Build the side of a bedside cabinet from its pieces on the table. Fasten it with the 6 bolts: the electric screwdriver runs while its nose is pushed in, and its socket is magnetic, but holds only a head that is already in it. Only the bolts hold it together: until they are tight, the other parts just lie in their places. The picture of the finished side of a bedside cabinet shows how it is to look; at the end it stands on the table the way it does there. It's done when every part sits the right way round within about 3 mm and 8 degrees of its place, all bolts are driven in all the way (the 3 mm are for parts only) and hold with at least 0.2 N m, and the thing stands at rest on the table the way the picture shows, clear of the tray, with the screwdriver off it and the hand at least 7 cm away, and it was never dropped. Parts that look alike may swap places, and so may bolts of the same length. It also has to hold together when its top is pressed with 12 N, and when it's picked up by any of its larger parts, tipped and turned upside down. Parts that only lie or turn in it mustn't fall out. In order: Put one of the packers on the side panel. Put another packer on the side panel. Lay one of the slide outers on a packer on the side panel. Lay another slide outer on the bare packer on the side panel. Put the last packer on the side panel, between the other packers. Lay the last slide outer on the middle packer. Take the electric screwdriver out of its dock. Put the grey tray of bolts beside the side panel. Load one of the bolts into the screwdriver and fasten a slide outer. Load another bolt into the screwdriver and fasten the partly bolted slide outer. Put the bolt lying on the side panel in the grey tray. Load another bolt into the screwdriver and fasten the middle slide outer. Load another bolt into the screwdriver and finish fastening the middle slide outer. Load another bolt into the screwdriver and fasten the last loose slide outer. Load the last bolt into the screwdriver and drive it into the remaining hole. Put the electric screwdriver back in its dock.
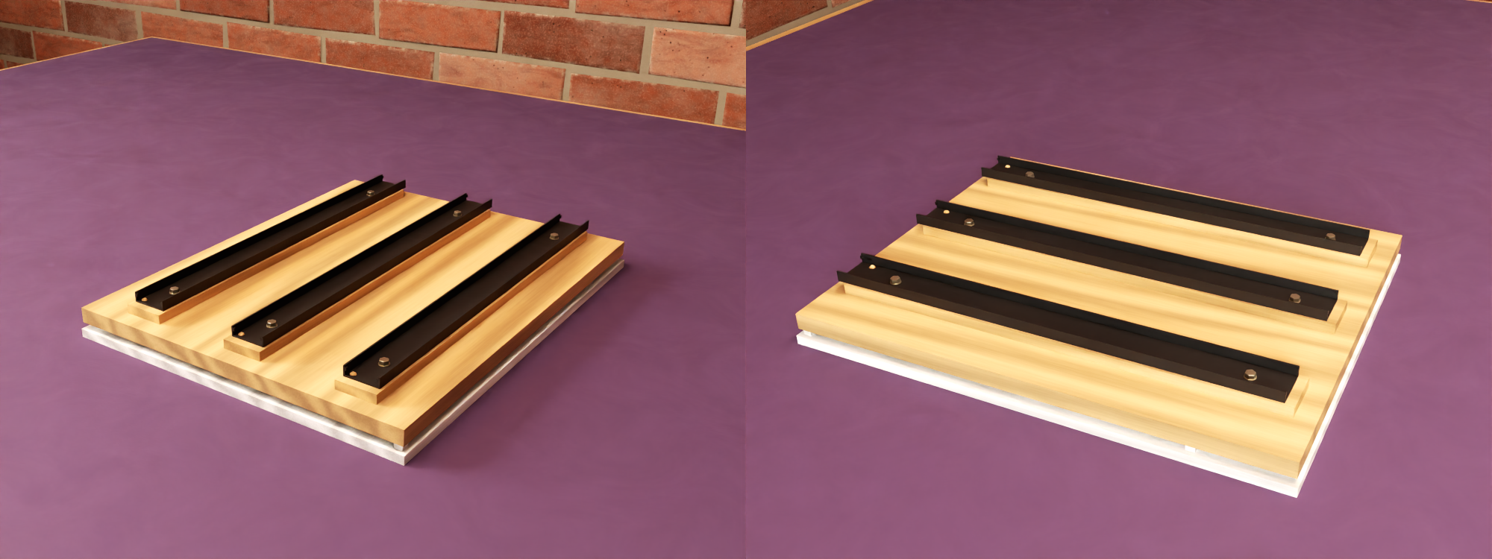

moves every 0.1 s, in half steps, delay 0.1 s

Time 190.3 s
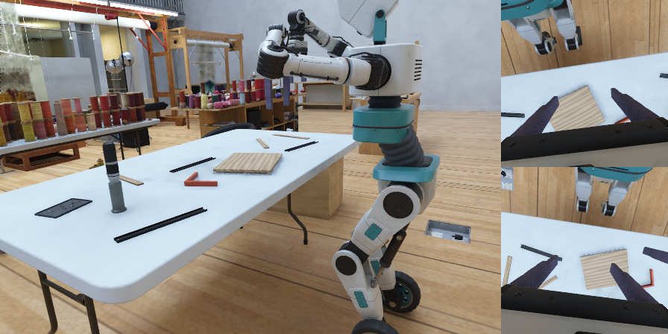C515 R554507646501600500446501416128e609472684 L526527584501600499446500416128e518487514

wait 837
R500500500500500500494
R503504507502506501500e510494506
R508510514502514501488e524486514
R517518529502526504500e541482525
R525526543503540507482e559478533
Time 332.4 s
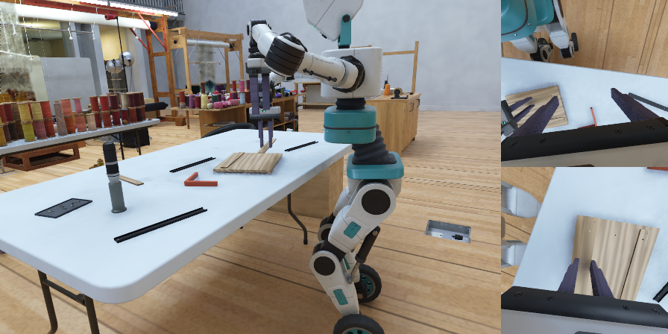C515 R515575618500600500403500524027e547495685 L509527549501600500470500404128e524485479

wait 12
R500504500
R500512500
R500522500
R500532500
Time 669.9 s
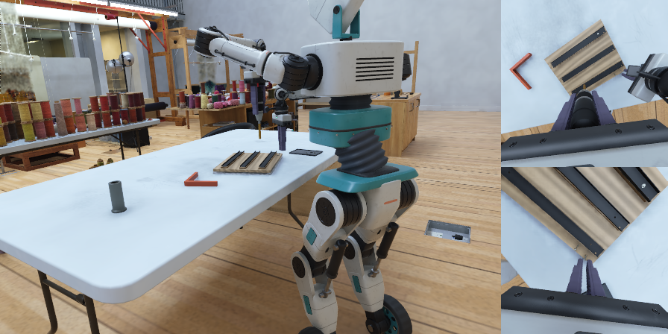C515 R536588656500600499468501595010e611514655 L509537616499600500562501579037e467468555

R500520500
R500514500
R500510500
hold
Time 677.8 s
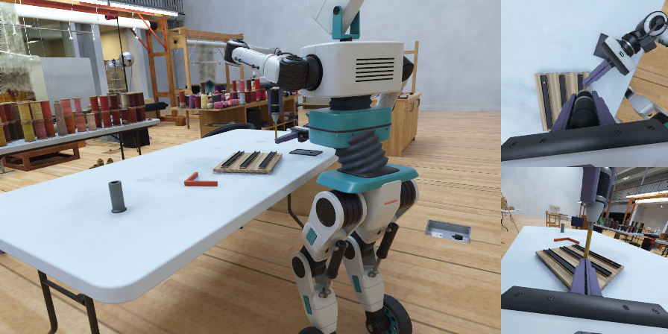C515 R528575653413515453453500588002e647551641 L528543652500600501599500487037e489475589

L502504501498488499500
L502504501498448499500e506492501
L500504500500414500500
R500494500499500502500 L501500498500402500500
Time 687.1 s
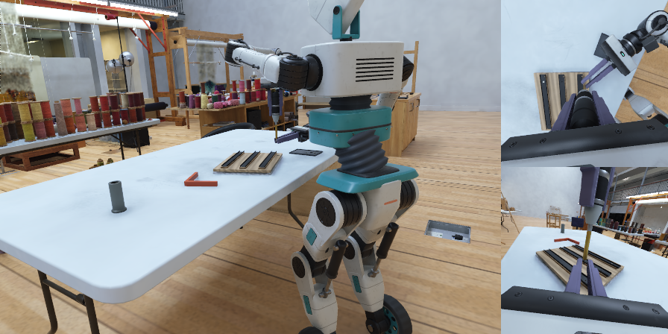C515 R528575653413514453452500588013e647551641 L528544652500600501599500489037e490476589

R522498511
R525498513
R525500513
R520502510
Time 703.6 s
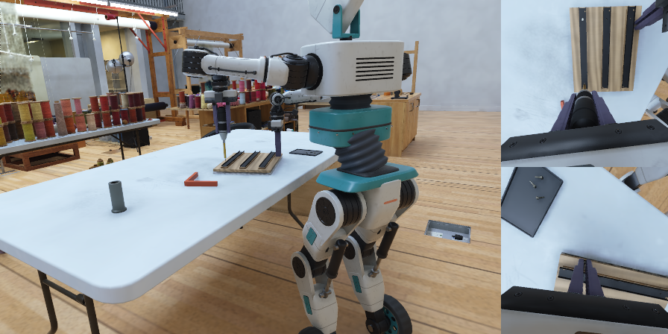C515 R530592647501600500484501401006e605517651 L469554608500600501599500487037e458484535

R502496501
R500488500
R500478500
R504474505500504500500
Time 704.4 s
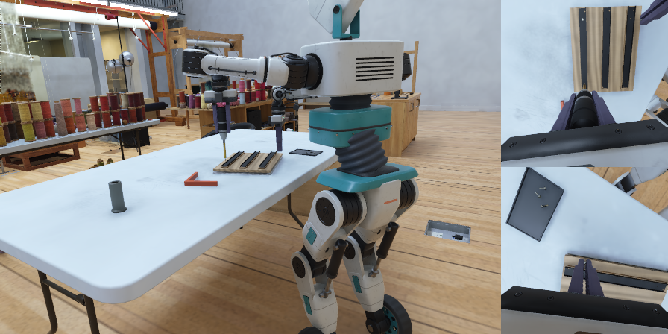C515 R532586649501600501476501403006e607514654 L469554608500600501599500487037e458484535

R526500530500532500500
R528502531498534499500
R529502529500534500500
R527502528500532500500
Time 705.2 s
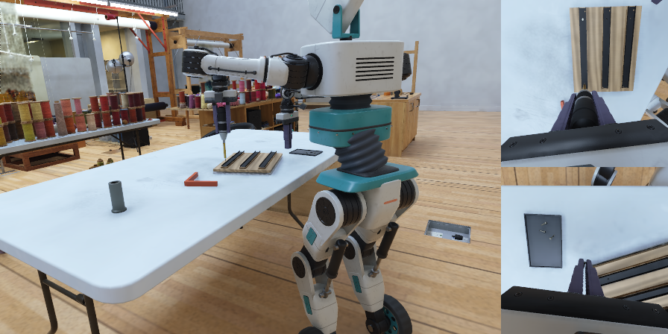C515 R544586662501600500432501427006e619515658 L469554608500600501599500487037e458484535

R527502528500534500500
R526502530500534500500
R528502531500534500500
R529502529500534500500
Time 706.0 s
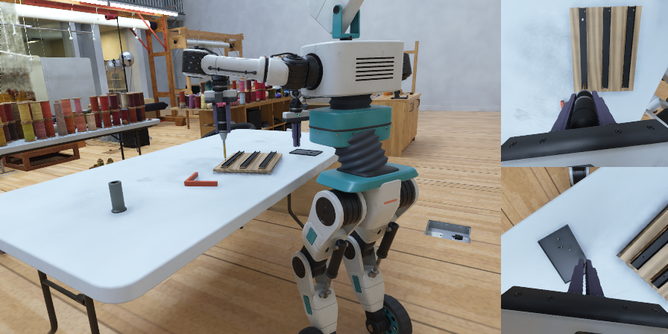C515 R556587675501600500404501471006e630515661 L469554608500600501599500487037e458484535

R526506527500530500500e519510500
R519512523500526500500
R515518518500518500500
R508524510502510501500
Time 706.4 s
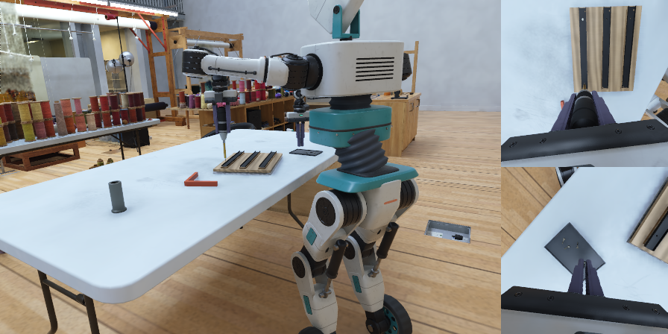C515 R562589681501600499400501494006e634517661 L469554608500600501599500487037e458485535

R504528505
R500524500500502500500
R500518500
R500514500
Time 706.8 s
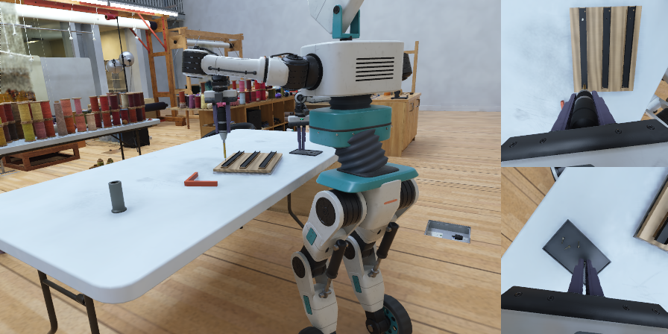C515 R563594682501600499400501499006e634519660 L469554608500600501599500487037e458484535

R500508500
R500504500500500500515
R500500500500500500506
hold
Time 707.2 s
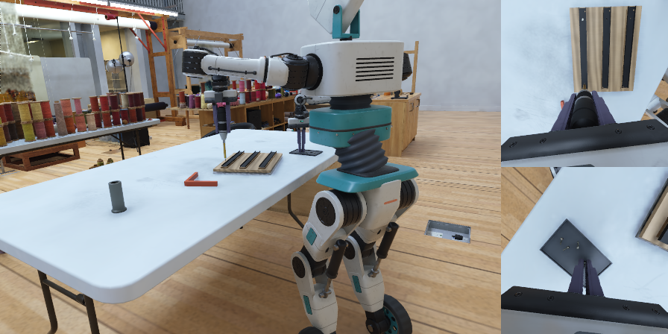C515 R563597682501600499400501499006e634520660 L469554608500600501599500487037e458484535

hold
hold
hold
hold
R500496500
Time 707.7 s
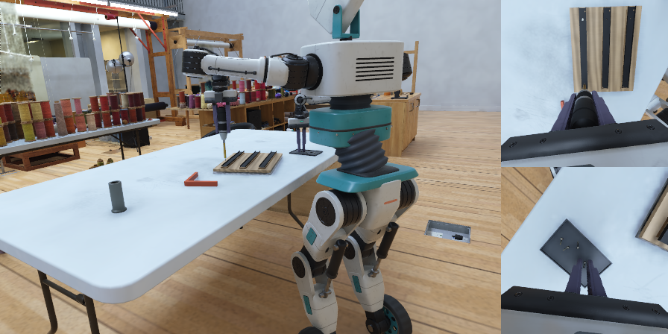C515 R563596682501600499400501499012e634520660 L469554608500600501599500487037e458485535

R502488501
R501482503
R500476504
R499470506
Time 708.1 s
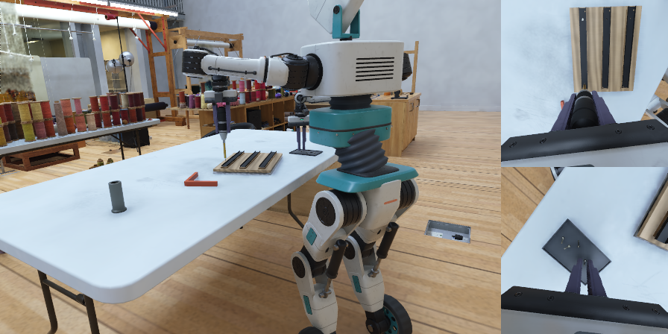C515 R563594683501600499400501499012e634519660 L469554608500600501599500487037e458485535

R500466507
R501468510
R501474510
R500482507
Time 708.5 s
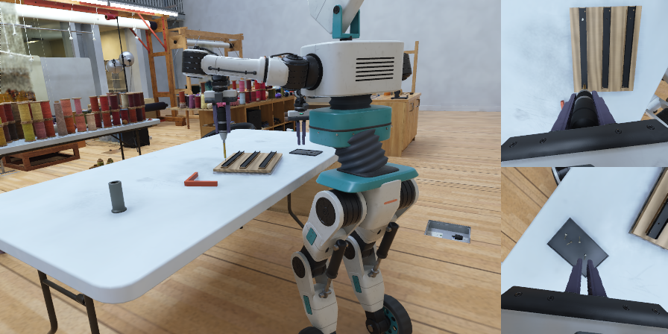C515 R563587685501600499400501499012e634516661 L469554608500600501599500487037e458485535

R501490503
hold
hold
hold
hold
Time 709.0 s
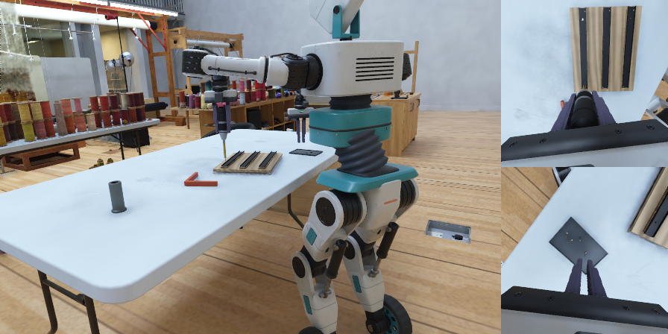C515 R563585685501600499400501499012e634514661 L469554608500600501599500487037e458485535

hold
hold
hold
hold
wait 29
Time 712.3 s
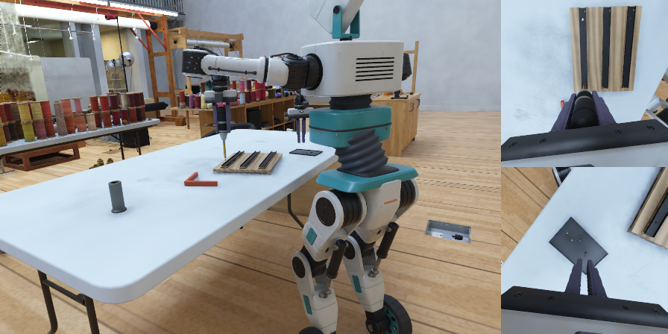C515 R563585685501600499400501499012e634514661 L469554608500600501599500487037e458485535

hold
hold
hold
hold
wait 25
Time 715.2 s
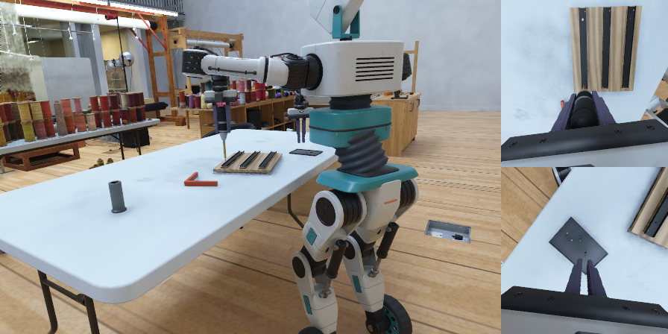C515 R563585685501600499400501499012e634514661 L469554608500600501599500487037e458485535

hold
hold
hold
hold
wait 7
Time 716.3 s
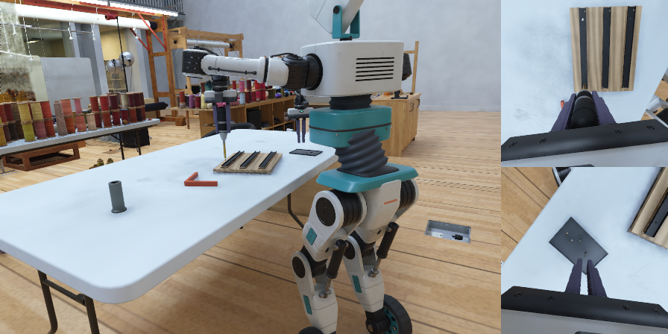C515 R563585685501600499400501499012e634514661 L469554608500600501599500487037e458485535

hold
hold
hold
hold
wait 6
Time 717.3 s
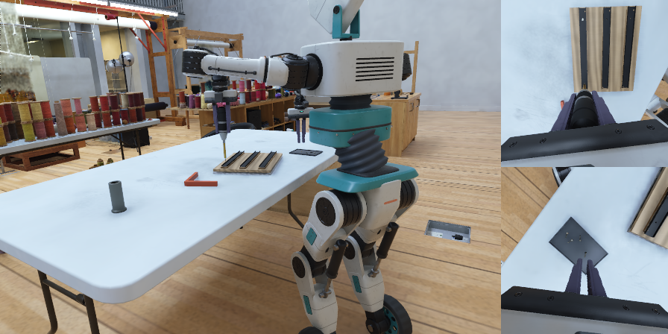C515 R563585685501600499400501499012e634514661 L469554608500600501599500487037e458485535

hold
hold
hold
hold
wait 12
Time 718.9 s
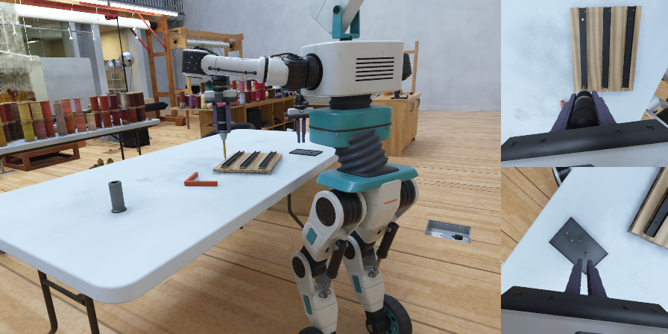C515 R563585685501600499400501499012e634514661 L469554608500600501599500487037e458485535

hold
hold
hold
hold
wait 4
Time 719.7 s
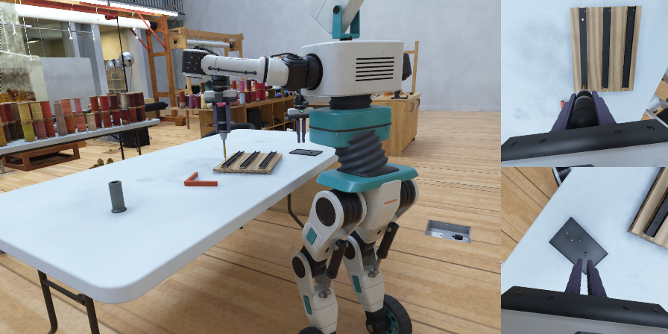C515 R563585685501600499400501499012e634514661 L469554608500600501599500487037e458485535

hold
hold
hold
hold
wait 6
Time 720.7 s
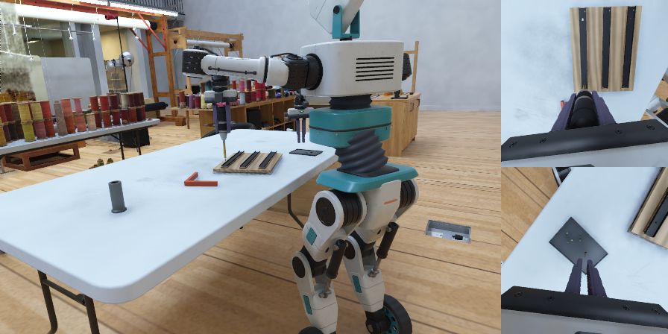C515 R563585685501600499400501499012e634514661 L469554608500600501599500487037e458485535

hold
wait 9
R500500500500500500503
R500504500 L500500500
R500508500 L500504500
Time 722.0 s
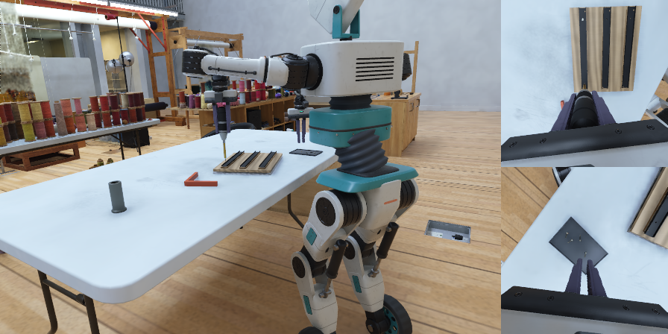C515 R563585686501600499400501499012e634514661 L469554608500600501599500487037e458485535

R501518498 L500510500
R499526497500502500495 L503516499
R498532499 L503516499
R498534499500502500500 L500510500
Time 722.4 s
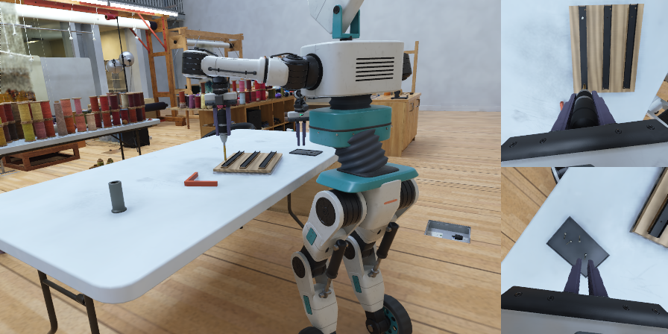C515 R563589685501600499400501500015e633516661 L469557608500600501599500487037e458485535

R500530500 L500506500
R502524501 L502506501
R500516500 L500504500
R500512500 L497500501
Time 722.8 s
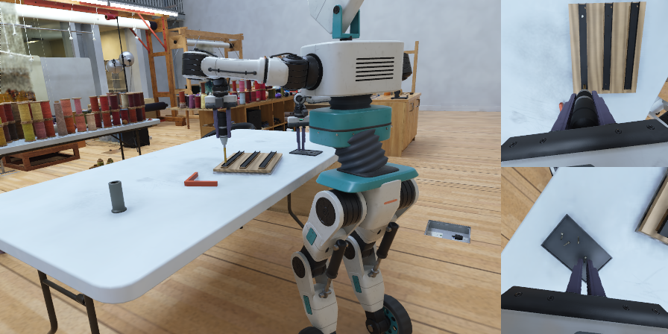C515 R563596685501600499400501500010e632519660 L469560608500600501599500487037e458486535

R500508500
R501504498502500501490 L500496496
R501504498 L503498495
L505498499499500502500
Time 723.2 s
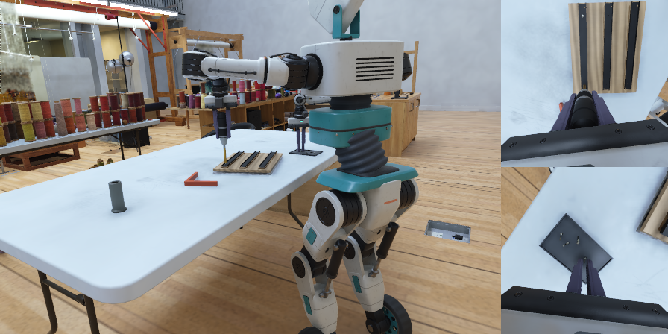C515 R563597685501600500400501500010e633520660 L469560608500600501599500487037e458486535

L505498503
L500498507
L495498504
L494496499
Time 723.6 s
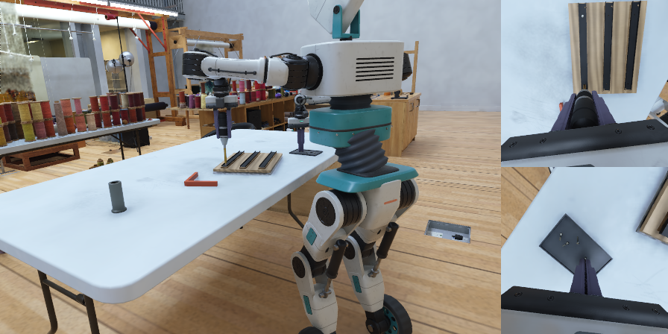C515 R563597685500600500400500500002e633520660 L469560608500600500599500487037e458486536

L496496495
L501498494
L507498497
L508498502
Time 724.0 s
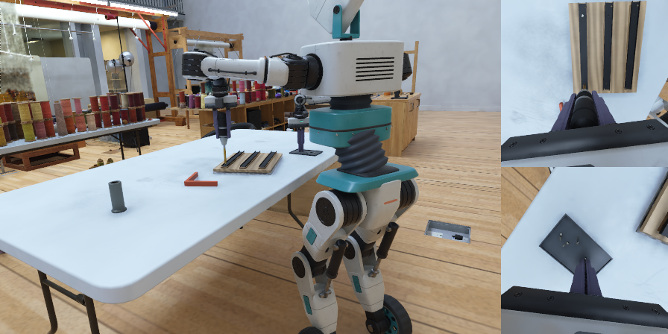C515 R563597685501600500400501500002e633520660 L469560608500600501599500487037e458487534

L505500503
L497502501
hold
hold
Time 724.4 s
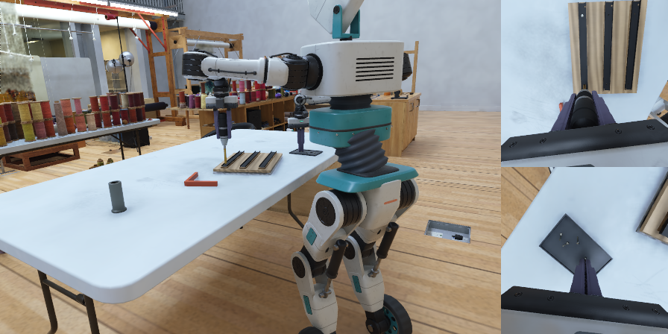C515 R563597685501600500400501500002e633520660 L469560608500600501599500487037e458487535

L500498500
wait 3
L500502500
L500504500
L497504501
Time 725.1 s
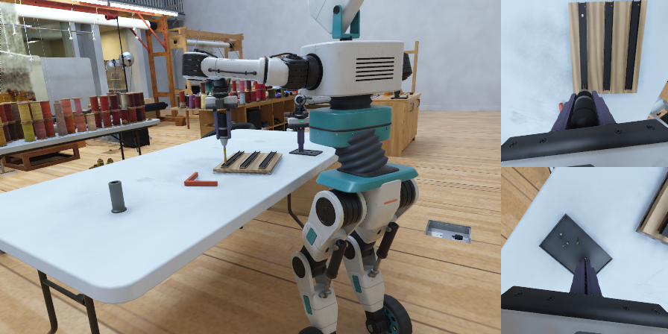C515 R563597685501600500400501500002e633520660 L469561608500600501599500487037e458487535

hold
L499504497
L503504495
L503502499
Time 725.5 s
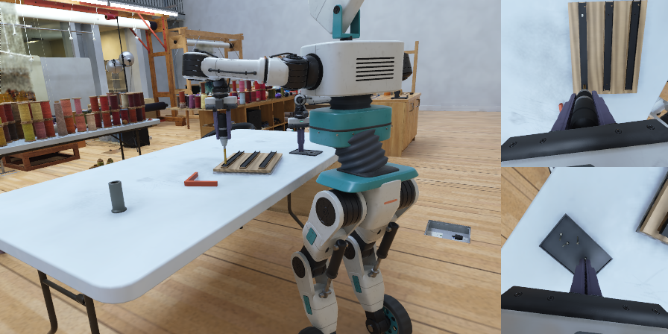C515 R563597685500600500400500500002e633520660 L469561608500600501599500487037e458487535

L500504504
L497504501
L497504493
L499504495
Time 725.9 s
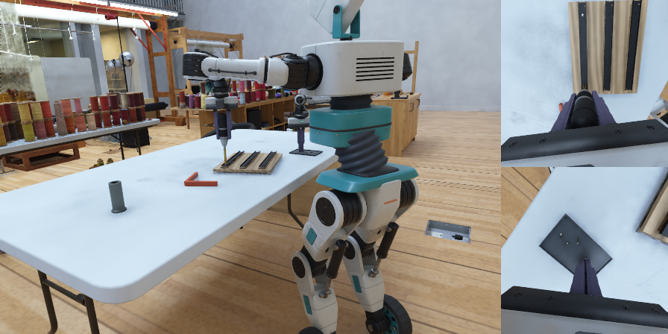C515 R563597685500600500400500500002e633520660 L469561608500600500599500487037e458487536

L500504500
hold
hold
hold
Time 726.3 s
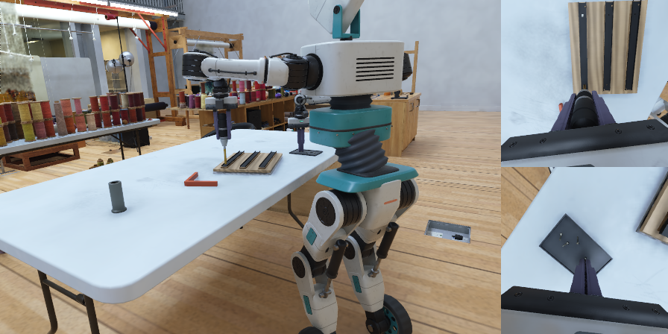C515 R563597685500600500400500500002e633520660 L469561608500600501599500487037e458487535

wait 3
L500508500
hold
L500508500
L498508499
